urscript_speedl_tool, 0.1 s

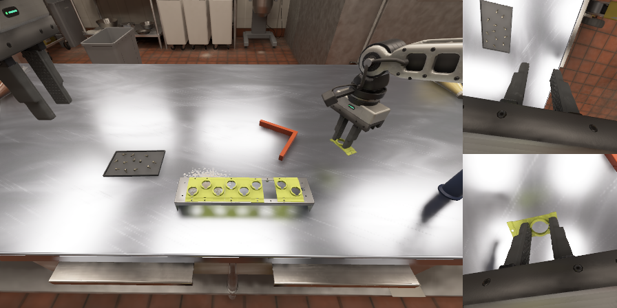R 295 357 412, 1 100 0, -39 0 92, 25. L -252 152 254, 0 100 0, 0 0 -100, 31. Base. Head 0 45. Camera 434, 0 71 71, 100 0 0

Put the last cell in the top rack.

speedl(in_tool([0.108, -0.001, -0.056, 0.02, -0.04, -1.48]), a=5) # right
rq_move(207) # right
speedl(in_tool([0.000, 0.000, 0.000, 0.00, 0.00, 0.00]), a=5) # left
rq_move(184) # left
set_base([0.000, 0.000, 0.00])
set_head([0.00, 0.00])
